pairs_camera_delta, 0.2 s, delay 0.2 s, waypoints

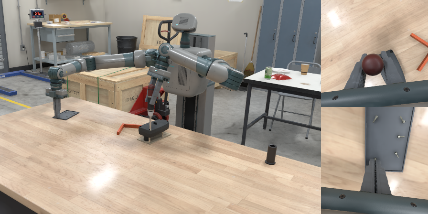R -625 51 2075, -5 96 28, 90 16 -40, 2. L -52 -29 1690, -32 94 10, -57 -27 78, 33. Camera 730, 3 -95 -31

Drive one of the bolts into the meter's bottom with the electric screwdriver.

R: position x=+0 y=+1 z=+1 rotation rx=-0.3 ry=-0.4 rz=-0.5 grip=-1 | L: position x=+1 y=+2 z=+3 rotation rx=-0.1 ry=+0.1 rz=+0.0 grip=-18
